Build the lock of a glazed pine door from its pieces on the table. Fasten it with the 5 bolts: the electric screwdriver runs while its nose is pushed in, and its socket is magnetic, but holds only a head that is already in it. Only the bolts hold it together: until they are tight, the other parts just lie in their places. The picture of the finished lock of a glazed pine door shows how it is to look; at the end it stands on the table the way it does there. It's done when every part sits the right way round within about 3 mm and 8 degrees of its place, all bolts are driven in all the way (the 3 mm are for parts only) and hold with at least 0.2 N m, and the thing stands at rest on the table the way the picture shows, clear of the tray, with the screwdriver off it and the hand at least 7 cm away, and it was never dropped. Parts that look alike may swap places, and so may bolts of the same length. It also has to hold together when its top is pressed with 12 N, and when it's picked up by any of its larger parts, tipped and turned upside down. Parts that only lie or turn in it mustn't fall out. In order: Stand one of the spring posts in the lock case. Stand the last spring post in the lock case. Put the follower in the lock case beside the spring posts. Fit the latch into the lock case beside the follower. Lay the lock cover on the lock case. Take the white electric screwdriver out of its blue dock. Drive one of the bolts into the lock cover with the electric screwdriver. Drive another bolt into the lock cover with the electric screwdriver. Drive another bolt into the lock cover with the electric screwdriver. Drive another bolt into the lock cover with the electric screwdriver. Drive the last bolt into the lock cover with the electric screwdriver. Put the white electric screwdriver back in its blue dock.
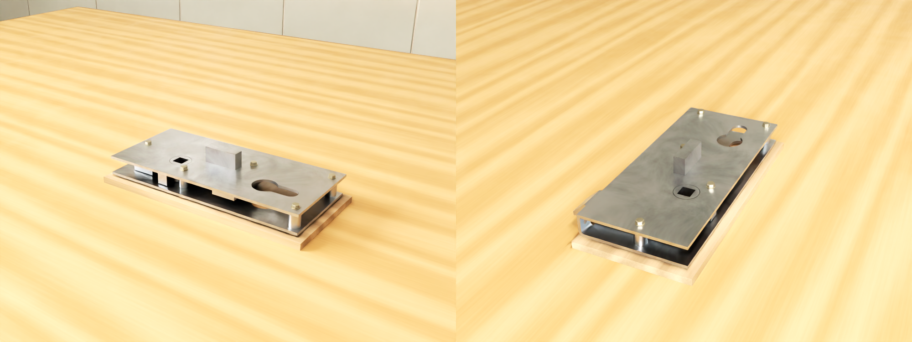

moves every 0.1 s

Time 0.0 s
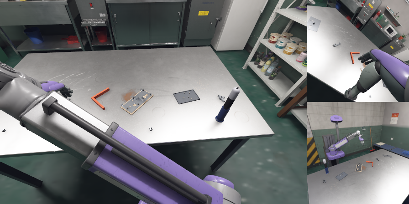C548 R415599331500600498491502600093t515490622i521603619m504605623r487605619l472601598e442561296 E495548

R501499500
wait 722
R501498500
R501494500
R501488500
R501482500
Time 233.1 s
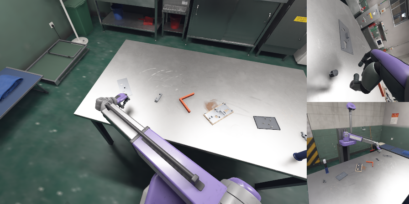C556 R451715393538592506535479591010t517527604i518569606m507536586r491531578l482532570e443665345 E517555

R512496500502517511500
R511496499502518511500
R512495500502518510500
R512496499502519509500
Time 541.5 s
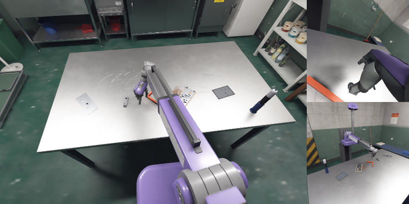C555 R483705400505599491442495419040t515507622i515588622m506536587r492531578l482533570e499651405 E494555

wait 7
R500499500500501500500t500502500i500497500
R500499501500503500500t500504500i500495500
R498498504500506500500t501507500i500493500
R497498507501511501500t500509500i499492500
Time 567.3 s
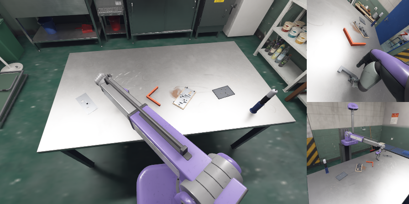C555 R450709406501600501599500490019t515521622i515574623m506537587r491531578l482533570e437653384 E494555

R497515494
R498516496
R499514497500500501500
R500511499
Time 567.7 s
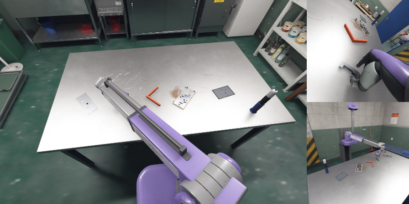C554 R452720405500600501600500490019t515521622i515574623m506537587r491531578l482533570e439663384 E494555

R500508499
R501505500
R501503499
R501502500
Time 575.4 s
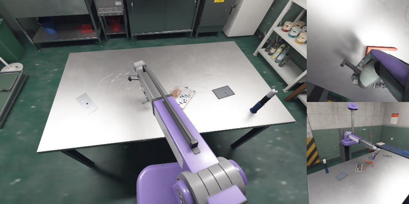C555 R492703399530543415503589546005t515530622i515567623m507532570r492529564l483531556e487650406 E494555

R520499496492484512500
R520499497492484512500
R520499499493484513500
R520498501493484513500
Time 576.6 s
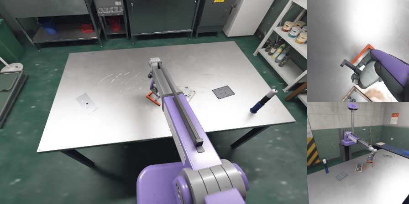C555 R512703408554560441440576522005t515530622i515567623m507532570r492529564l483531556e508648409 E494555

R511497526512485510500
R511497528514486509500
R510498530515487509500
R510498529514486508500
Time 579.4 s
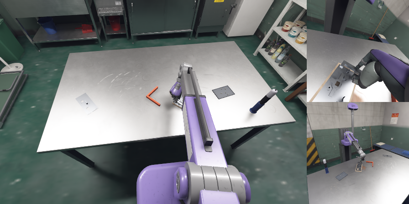C555 R545710402509599493439500421005t515530622i515567623m507532570r492529564l483531556e551654405 E494555

hold
hold
hold
Rt501510497
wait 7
Rt502510497
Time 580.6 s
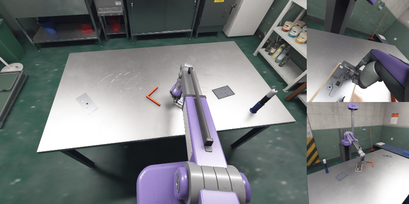C555 R545710402509599494439500421005t515530622i515567623m507532570r492529564l483531556e552654404 E494555

hold
hold
hold
hold
hold
Rt501510497
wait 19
Rt500510497
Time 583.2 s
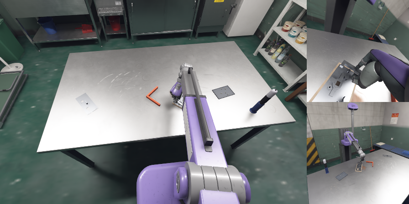C555 R545710402509599494439500421005t515530622i515567623m507532570r492529564l483531556e552654404 E494555

hold
hold
Rt501510497
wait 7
Rt502510497
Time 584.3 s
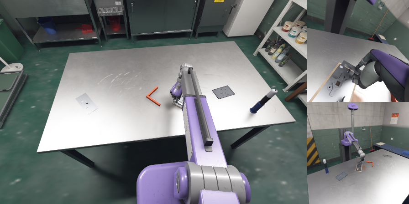C555 R545710402509599494439500421005t515530622i515567623m507532570r492529564l483531556e552654404 E494555

hold
hold
hold
hold
hold
Rt501510497
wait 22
Rt500510497
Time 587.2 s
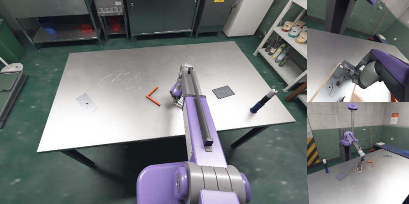C555 R545710402509599494439500421005t515530622i515567623m507532570r492529564l483531556e552654404 E494555

hold
hold
hold
Rt501510497
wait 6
Rt502510497
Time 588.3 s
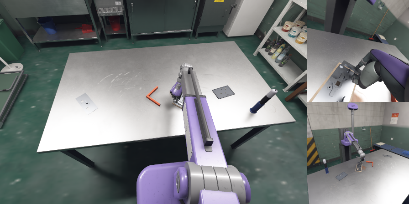C555 R545710402509599494439500421005t515530622i515567623m507532570r492529564l483531556e552654404 E494555

hold
hold
hold
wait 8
R501499501499499500500
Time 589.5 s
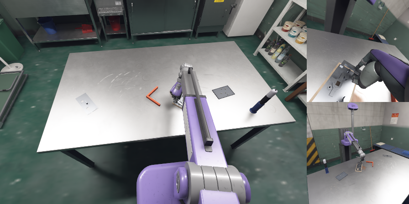C555 R545710402509599494439500421005t516530622i515567623m507532570r492529564l483531556e552654404 E494555

R501499504498499500500
R502499509496500499500
R502500512494500498500
R502501512494500498500
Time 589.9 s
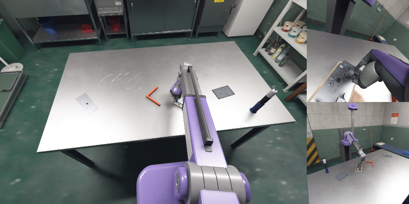C555 R546710405510599489439497420005t516530622i515567623m507532570r492529564l483531556e552655410 E494555

R501503508496500499500
R501503503
R501502500
hold
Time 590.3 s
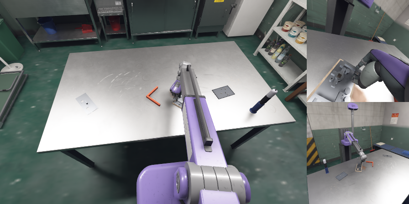C555 R546711407511598485439495421005t516530622i515567623m507532570r492529564l483531556e552657413 E494555

Rt500511497
R500499500
hold
hold
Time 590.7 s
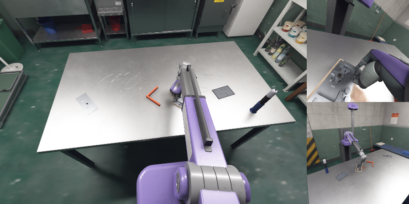C555 R546711407511598486439495421005t515530622i515567623m507532570r492529564l483531556e552658414 E494555

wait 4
Rt502510496
hold
hold
Ri501493499
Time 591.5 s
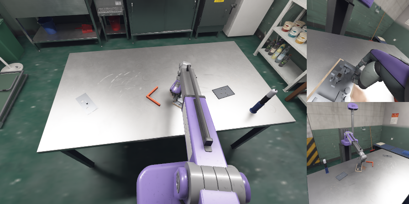C555 R546711407511598486439495421005t515530622i515567623m507532570r492529564l483531556e552658414 E494555

hold
R501499498
hold
R501501498
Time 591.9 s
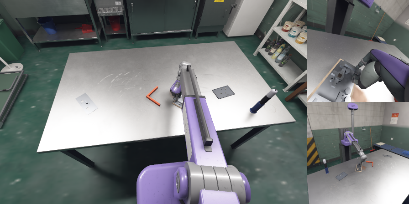C555 R546712407511598486439495421005t515530621i515567623m507532570r492529564l483531556e552658413 E494555

R500502499
R500502499
R500502500
hold
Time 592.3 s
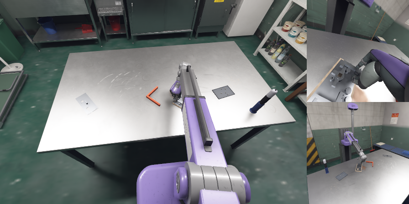C555 R546713407511598486439495421005t515530621i515567623m507532570r492529564l483531556e552659413 E494555

hold
R500499499
hold
hold
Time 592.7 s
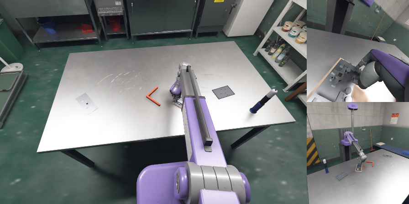C555 R546713407511598486439495421005t515530621i515567623m507532570r492529564l483531556e552659413 E494555

hold
hold
hold
hold
Rt501510497
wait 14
R501500499
hold
R500501499
R500502500
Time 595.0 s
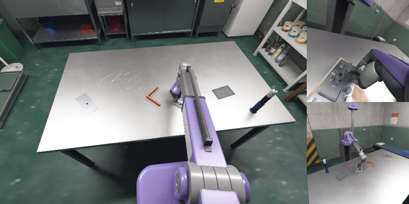C555 R546714407511598486439495421005t515530622i515567623m507532570r492529564l483531556e552659413 E494555

R500504500
R500504499
R501503498
R501502498
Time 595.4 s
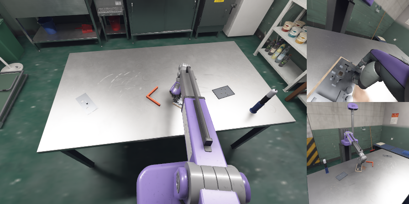C555 R546715407511598486439495421005t515530621i515567623m507532570r492529564l483531556e551661413 E494555

hold
hold
R500499499
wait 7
Rt501506498i501496499
Rt500501500i500499500r500500499
R500500500t500499500i500501500r500500501
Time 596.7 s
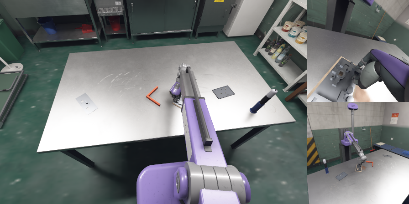C555 R546716407511598486439495421005t516530622i515568623m507532570r492529564l483531556e552661413 E494555

Rr499500500
Rt500499500i500501500r500500499
Ri500501500r500500499
Rt500495500i500504500
Rt499493500i499505500m500500503r500500503l500500506
Rt499492500i500503500m500502511l499500505
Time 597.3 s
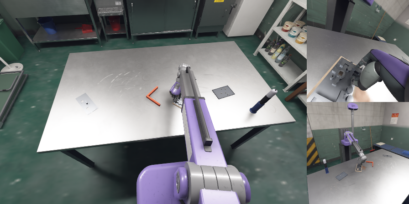C555 R546716407511598486439495421012t515525621i515573623m507532572r492529567l483530559e551661414 E494555

Rt499493501m500502508r499502509l499501509
Rt499494501m500501505l500501505
Rm500501506r499501505
Rr500501503l500501502
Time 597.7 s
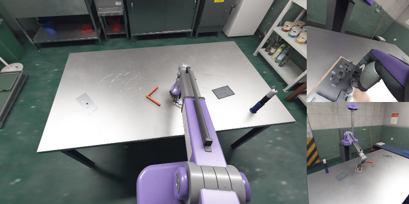C555 R546716407511598486439495421017t515522622i515573623m507534581r491530574l483531565e551661414 E494555

Rm500501505r500501503l500501502
R501499499m500501503r500501503l500501502
R501498499m500501502l500501505
R500494499t500498501m499501502
R499488500t500501500m499501502
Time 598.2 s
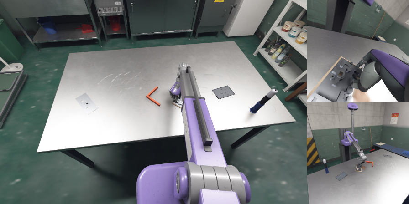C555 R546715407511598486439495421020t514519622i515573623m507535585r492531578l482532570e551661413 E494555

R498482500t501503500m500501501l500500501
R497479501
R496479501t500502500
R496483500
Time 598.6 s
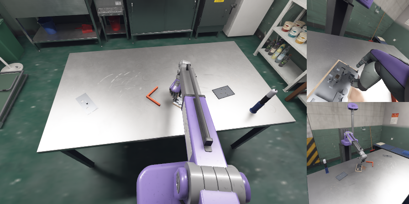C555 R545708407511598486439495421018t515521622i515573623m507536586r492532578l482532570e550655414 E494555

R497488500
R498493500t500501500
hold
hold
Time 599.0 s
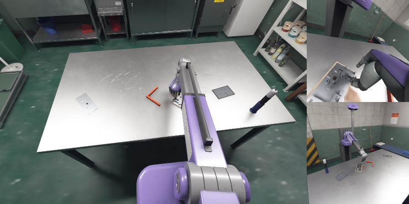C555 R544705407511598486439495421017t515522622i515573623m507536586r492532578l482532570e550652414 E494555

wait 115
B500501500
B499508500
B499520500
B498533500
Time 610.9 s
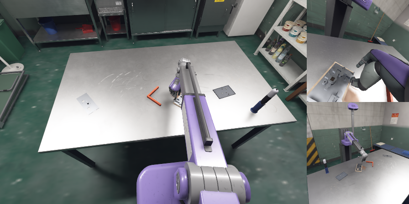C554 R544710408510598486440495420017t515522622i515573623m507536586r492532578l482532570e550657415 E494555

B497545500
B496555500
B495562500
B495566500
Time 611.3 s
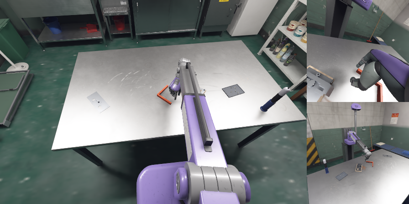C554 R533702410511598486443495418017t515522622i515573623m507536586r492532578l482532570e539649417 E494555

B495567500
B495565500
B496559500
B496550500
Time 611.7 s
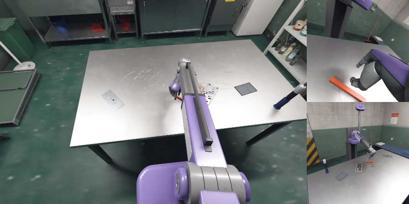C555 R539709405511598486440495420017t515522622i515573623m507536586r492532578l482532570e545656412 E494555

B497539500
B498528500
B499514500
hold
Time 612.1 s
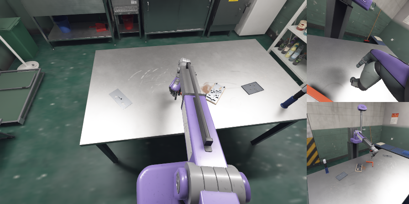C555 R543704407511598486440495420017t515522622i515573623m507536586r492532578l482532570e549651414 E494555

hold
hold
hold
hold
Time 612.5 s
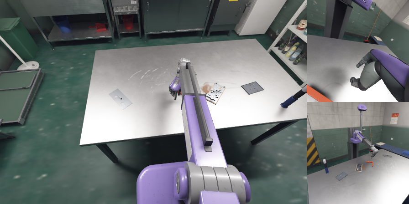C555 R542704407511598486440495420017t515522622i515573623m507536586r492532578l482532570e548651413 E494555

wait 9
Rt500499500i500501500m500501501
Rt500493501i501508500m499505509
Rt500482502i504519499m498521527
Rt500476501i506526497m499543535
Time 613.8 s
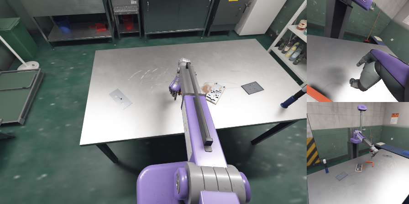C555 R542704407511598486440495420031t515516623i517581623m505542597r492532578l482532570e548651414 E494555

Rt500477499i507522496m501560526
Rt500483498i505513497m502549511
Rm501529500
hold
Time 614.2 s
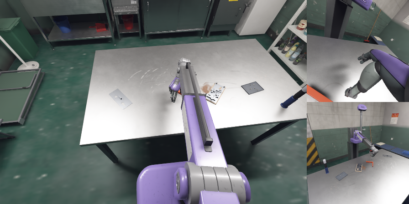C555 R542704407511598486440495420093t515492623i524603619m506602624r492532578l482532570e548651413 E494555

hold
Rm500501500
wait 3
R500499499500501500500t500503500i500498501m500497500
R499498500500503500500t500506500i500495502m500493500
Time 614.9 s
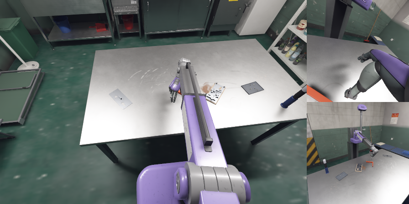C555 R542704407511598485439495421093t515492622i524602620m506604623r492532578l482532570e548651413 E494555

R496497502501506500500t500509500i500492503m500490500
R492496505501510501500t500510500i500490503m500489500
R489495509501514501500t500510500i500489502m500489500
R487494515501518501500t500511500i500489501m500489500
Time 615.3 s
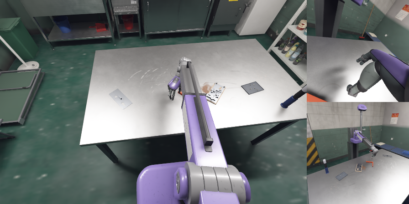C555 R539703410508598485429495430072t515503622i524590623m506590623r492532578l482532570e549650414 E494555

R486494522502521501500t500510500i500489501m500489500
R485495527502522501500t500508500i500489500m500489500
R485495531502522501500t500506500i500489500m500489500
R484496532502521501500t500506500i500490500m500489500
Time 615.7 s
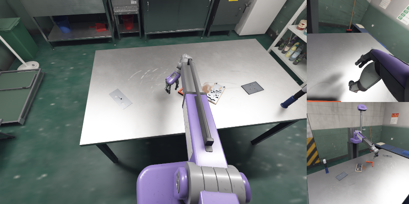C555 R533701420504599484412496452048t515513622i524576623m506576623r492532578l482532570e551648418 E494555

R484497532502521501500t500506500i500490500m500489500
R483497531502522501500t500507500i500490500m500489500
R482497529502522500500t500508500i500494500m500495500
R481497525502522500500t500508500i500496500m500496500
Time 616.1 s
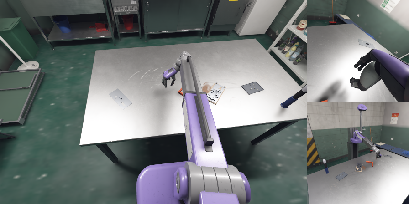C555 R526700432500599485403496478029t515522623i524566623m506566623r492532578l482532570e550647423 E494555

R480498518502522500500t500509500i500498500
R480498509502522501500t500506500
R479498499503522501500t500503499
R480498488503521500500t500503499
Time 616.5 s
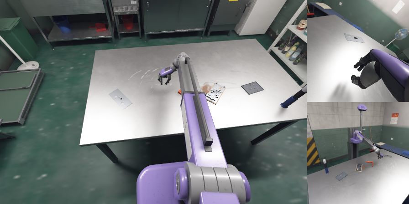C555 R518700435496599487400496506021t515529622i524564623m506564623r492532578l482532570e547647420 E494555

R480498477502521500500
R482499465502521500500
R482499457502522500500
R483499453502521499500
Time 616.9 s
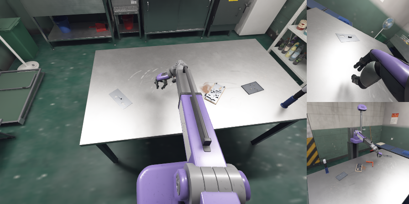C555 R510700423493599490406497533019t515530622i524564623m506564623r492532578l482532570e541646400 E494555

R484499455502521499500
R484499463502521500500
R483498475502521500500
R482498486501521500500
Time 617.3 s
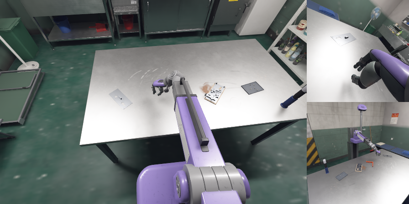C555 R504700411492600494418497557019t515530622i524564623m506564623r492532578l482532570e535645377 E494555

R481498494501520500500
R481499499501521500500
R481499501501521499500
R480499501501521499500
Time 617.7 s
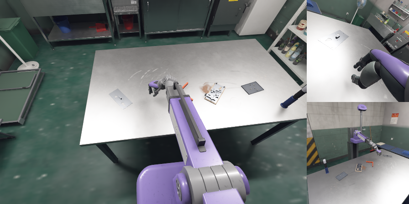C555 R497700410492600496437498578019t515530622i524564623m506564623r492532578l482532570e525644369 E494555

R479499502501521499500
R478499502501521500500
R477499502501521500500
R476499501501521500500
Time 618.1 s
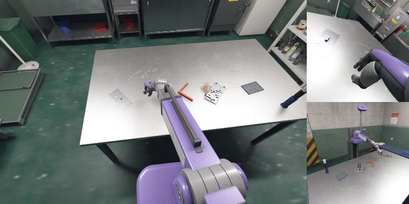C555 R488700411492600498460499592019t515530622i524564623m506564623r492532578l482532570e514644364 E494555

R476498501501521499500
R477498503501521499500
R477498504501521500500
R476499504501521500500
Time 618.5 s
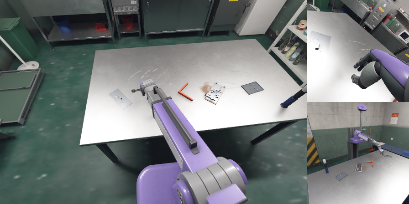C555 R479700413494600501487498599019t515530622i524564623m506564623r492532578l482532570e501644362 E494555

R475500503500521500500
R474500503500522499500
R473500504500522499500
R471500505500522499500
